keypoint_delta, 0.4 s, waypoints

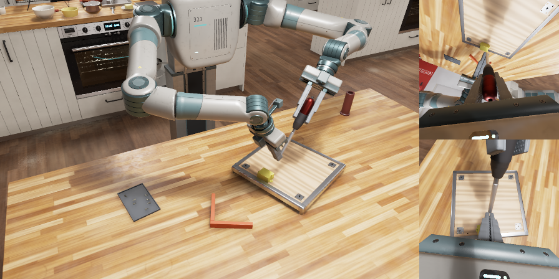R 233 700 874, 39 88 28, 57 0 -82, 1. L 305 570 918, -47 66 -59, 88 31 -36, 32. Camera 820, 0 58 81, 100 0 0

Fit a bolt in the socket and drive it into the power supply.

R500500500491501512508501488 L499499500493498506510504498
